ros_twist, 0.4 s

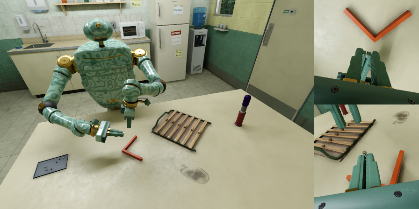R 569 41 115, 22 94 -27, 97 -24 -6, 2. L 571 90 173, -2 -19 -98, 99 -16 0, 15. Base. Camera 1193 99 692, -81 19 -55, 25 97 -3

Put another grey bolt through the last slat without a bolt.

right_twist: {linear: {x: -0.003, y: 0.041, z: 0.011}, angular: {x: 0.12, y: -0.12, z: 0.14}}
right_gripper: {position: 0.005}
left_twist: {linear: {x: -0.003, y: -0.022, z: -0.040}, angular: {x: 0.01, y: 0.00, z: -0.03}}
left_gripper: {position: 0.015}
cmd_vel: {linear: {x: 0.000, y: 0.000}, angular: {z: 0.000}}
